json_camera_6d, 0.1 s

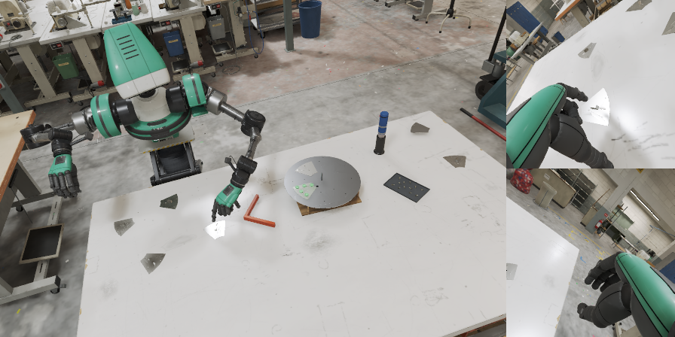R -638 82 1247, 22 93 29, 17 25 -95, 31, tips 15 24 124, 21 70 125, 4 70 125, -12 71 122, -28 73 109. L -107 175 1374, 4 79 61, 79 -40 47, 72, tips 15 12 123, 16 -106 123, 7 -44 74, -10 -40 66, -22 -39 60. Base. Camera 1064, -13 -74 -66
{"right": {"position": [-0.638, 0.082, 1.247], "rotation": [0.960, -0.258, 0.106, 0.173, 0.251, -0.952], "gripper": 0.031, "thumb": [0.015, 0.024, 0.124], "index": [0.021, 0.070, 0.125], "middle": [0.004, 0.070, 0.125], "ring": [-0.012, 0.071, 0.122], "little": [-0.028, 0.073, 0.109]}, "left": {"position": [-0.107, 0.175, 1.374], "rotation": [-0.615, -0.461, 0.640, 0.787, -0.403, 0.467], "gripper": 0.072, "thumb": [0.015, 0.012, 0.123], "index": [0.016, -0.106, 0.123], "middle": [0.007, -0.044, 0.074], "ring": [-0.010, -0.040, 0.066], "little": [-0.022, -0.039, 0.060]}, "base": [0.000, 0.000, 0.000]}

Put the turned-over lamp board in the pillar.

{"right": {"position": [-0.638, 0.082, 1.247], "rotation": [0.960, -0.258, 0.106, 0.173, 0.251, -0.952], "gripper": 0.030, "thumb": [0.015, 0.024, 0.125], "index": [0.021, 0.070, 0.125], "middle": [0.004, 0.069, 0.125], "ring": [-0.012, 0.071, 0.122], "little": [-0.027, 0.073, 0.109]}, "left": {"position": [-0.108, 0.176, 1.373], "rotation": [-0.635, -0.448, 0.629, 0.771, -0.415, 0.483], "gripper": 0.065, "thumb": [0.015, 0.009, 0.124], "index": [0.015, -0.095, 0.125], "middle": [0.007, -0.043, 0.075], "ring": [-0.010, -0.041, 0.066], "little": [-0.021, -0.039, 0.060]}, "base": [0.000, 0.000, 0.000]}
